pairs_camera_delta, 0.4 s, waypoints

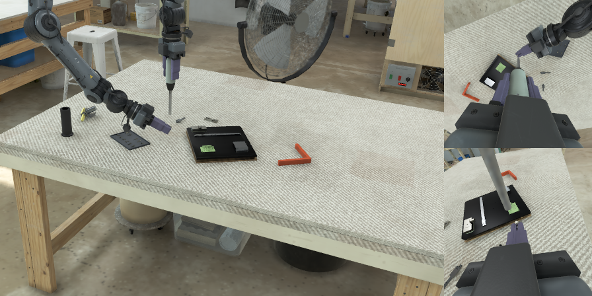R -204 -70 1878, 86 48 18, -7 45 -89, 2. L -180 -260 1787, -6 89 45, -66 -38 65, 35. Base. Camera 1663, 6 -89 -45

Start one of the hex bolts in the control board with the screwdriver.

R: position x=+0 y=+0 z=+0 grip=-2 | L: position x=+2 y=+3 z=-5 rotation rx=-0.2 ry=+0.0 rz=-0.2 grip=-35
